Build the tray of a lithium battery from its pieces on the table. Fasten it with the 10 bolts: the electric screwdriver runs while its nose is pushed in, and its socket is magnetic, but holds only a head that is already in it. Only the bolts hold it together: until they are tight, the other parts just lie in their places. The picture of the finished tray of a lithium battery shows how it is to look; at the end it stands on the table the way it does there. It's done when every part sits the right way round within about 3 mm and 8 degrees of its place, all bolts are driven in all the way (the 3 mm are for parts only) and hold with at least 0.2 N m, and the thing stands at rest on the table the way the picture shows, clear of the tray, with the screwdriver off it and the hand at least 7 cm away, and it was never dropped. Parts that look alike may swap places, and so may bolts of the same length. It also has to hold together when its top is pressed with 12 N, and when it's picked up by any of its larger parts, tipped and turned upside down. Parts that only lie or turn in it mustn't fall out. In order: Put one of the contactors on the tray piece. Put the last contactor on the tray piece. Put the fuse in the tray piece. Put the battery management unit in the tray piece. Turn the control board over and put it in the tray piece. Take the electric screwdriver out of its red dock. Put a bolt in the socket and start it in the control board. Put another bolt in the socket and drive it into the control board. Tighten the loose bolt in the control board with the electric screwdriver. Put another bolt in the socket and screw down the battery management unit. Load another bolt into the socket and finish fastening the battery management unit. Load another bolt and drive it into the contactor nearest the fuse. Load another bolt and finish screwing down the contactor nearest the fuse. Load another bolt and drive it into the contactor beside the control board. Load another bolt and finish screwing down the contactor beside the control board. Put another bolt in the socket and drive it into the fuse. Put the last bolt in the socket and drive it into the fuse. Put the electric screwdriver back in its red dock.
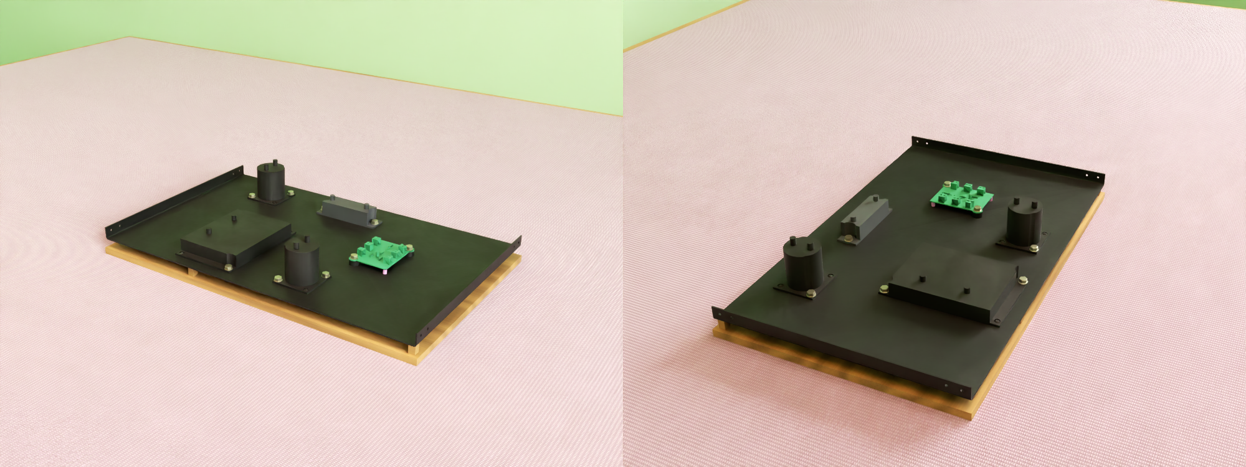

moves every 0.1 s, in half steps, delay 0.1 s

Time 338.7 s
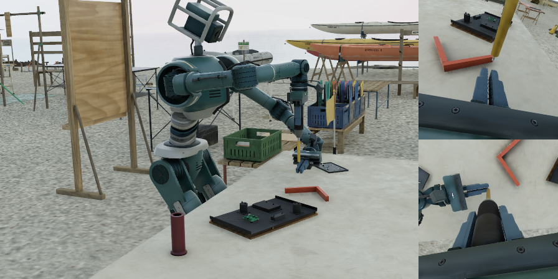C512 R585594760500600501462501407036e529543709 L585642759457528414411502545005e580597868

hold
hold
hold
hold
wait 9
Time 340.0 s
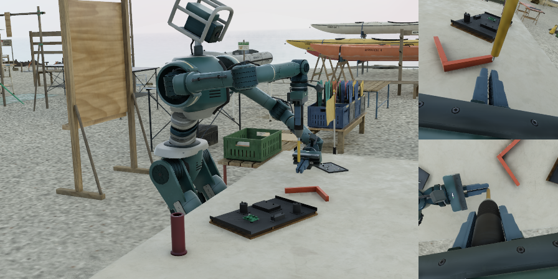C512 R585594760500600501462501407036e529543709 L585642759457528414411502545005e580597868

hold
hold
hold
hold
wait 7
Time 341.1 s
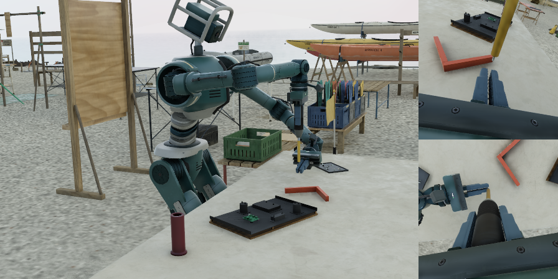C512 R585594760500600501462501407036e529543709 L585642759457528414411502545005e580597868

hold
hold
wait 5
L500500500500500500505
R497498494500502500500 L503500506504500500500
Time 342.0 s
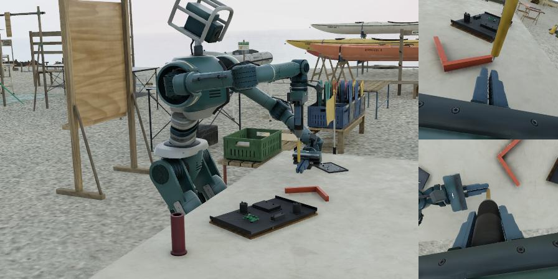C512 R585594760500600501462501407036e529543709 L585642759457528414411502545005e580597868

R492498485500504500500 L508502515510498501500
R485498470500508500500 L519504530518496502500
R478500457500512500500 L527506543528494503500
R470502440500516500500 L540506561540492504500
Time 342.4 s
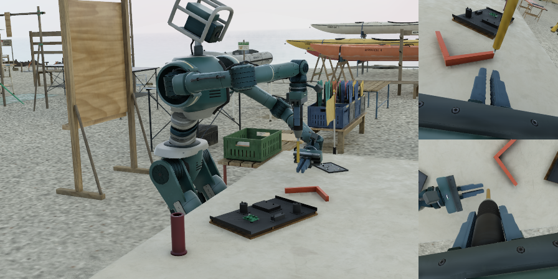C512 R584594757500600502460502409036e527543706 L587643762458534416410498544009e581594870

R464504426500520500500 L548506574550488505500
R459506413500522502500 L559508587556484504500
R454506406500524502500 L564508595560480503500e526412523
R450506402500526500500 L568508600560476501500
